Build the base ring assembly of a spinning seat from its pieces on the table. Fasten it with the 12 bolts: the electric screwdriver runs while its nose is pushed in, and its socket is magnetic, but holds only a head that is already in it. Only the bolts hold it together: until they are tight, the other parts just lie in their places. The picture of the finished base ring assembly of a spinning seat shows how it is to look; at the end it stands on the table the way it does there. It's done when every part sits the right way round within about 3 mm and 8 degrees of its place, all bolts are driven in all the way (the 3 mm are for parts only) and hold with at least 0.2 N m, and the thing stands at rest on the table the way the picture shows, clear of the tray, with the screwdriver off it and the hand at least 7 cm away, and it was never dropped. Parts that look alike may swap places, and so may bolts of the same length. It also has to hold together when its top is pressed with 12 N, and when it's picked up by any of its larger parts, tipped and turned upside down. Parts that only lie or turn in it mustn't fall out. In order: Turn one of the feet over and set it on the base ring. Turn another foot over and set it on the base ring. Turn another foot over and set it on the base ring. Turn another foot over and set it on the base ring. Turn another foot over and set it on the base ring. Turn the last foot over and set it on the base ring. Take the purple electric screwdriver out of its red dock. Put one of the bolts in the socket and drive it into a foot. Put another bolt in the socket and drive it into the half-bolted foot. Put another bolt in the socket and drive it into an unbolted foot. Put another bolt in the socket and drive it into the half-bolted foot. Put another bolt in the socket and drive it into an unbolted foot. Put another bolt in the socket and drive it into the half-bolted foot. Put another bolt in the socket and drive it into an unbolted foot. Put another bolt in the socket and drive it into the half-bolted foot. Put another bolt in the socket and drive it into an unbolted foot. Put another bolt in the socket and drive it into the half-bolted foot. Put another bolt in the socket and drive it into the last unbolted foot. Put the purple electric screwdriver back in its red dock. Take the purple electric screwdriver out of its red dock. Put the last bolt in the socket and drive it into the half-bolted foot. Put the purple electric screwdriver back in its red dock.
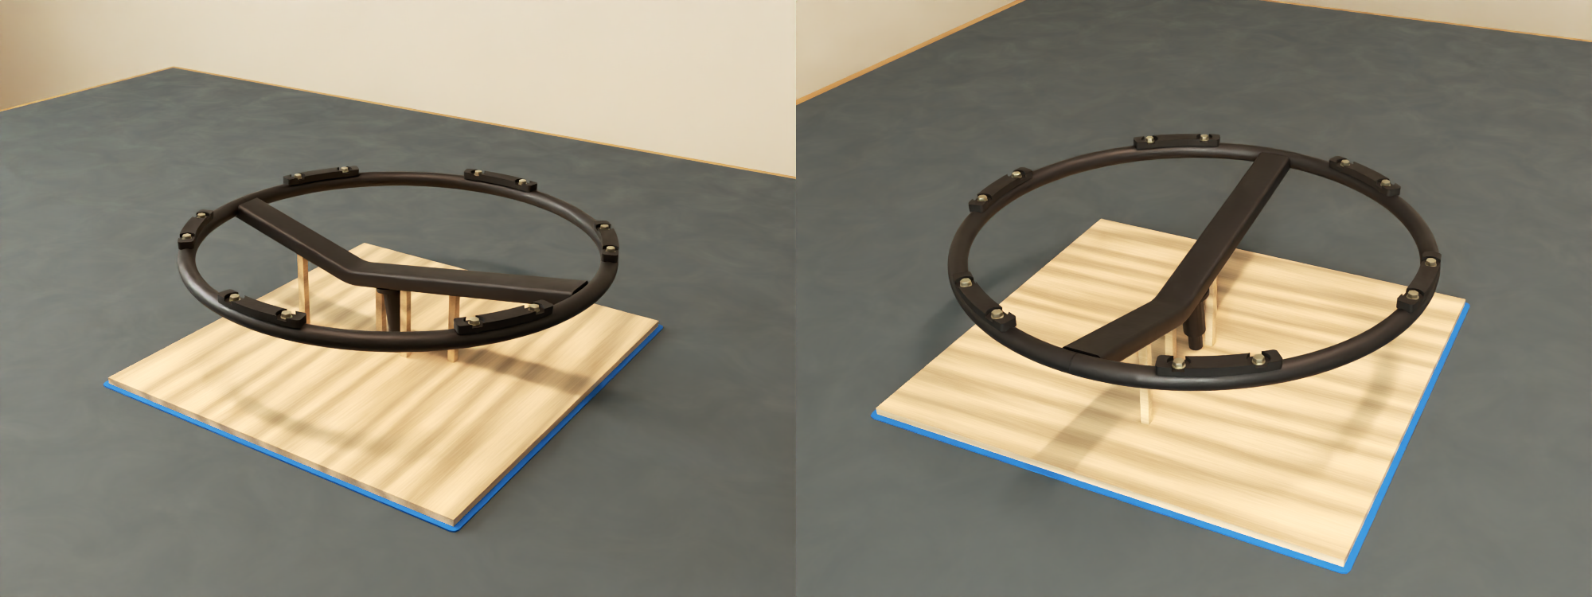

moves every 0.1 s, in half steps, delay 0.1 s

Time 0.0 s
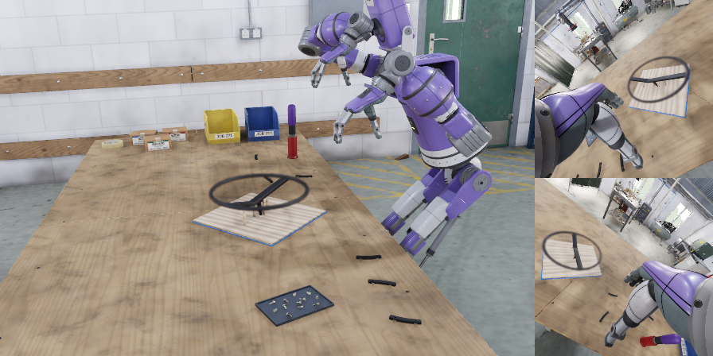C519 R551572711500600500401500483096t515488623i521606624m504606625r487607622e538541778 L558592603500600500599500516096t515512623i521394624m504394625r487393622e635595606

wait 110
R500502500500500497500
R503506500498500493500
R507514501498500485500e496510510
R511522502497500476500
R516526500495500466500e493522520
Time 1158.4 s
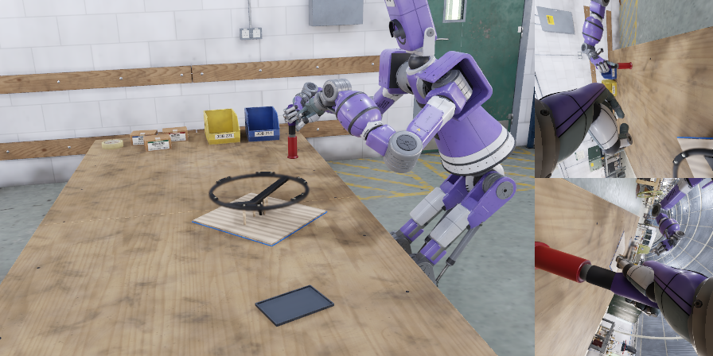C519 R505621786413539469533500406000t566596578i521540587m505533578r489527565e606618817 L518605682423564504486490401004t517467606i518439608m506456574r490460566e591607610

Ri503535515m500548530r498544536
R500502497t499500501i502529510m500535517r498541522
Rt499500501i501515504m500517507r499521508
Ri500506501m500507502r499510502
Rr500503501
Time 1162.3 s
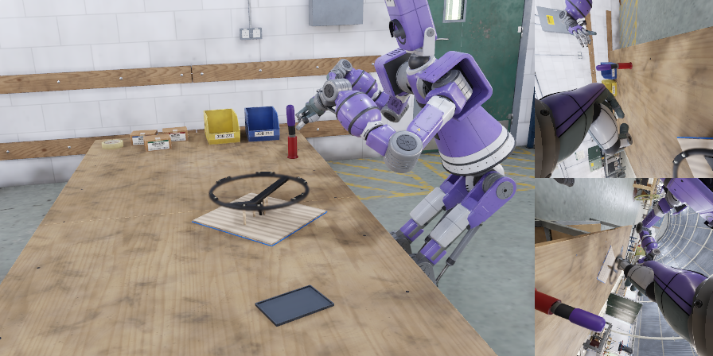C519 R542598794413539470533500406000t565595580i523580605m505584611r487579606e631619819 L518605682423564504486490401004t517467606i518439608m506456574r490460566e591607610

done
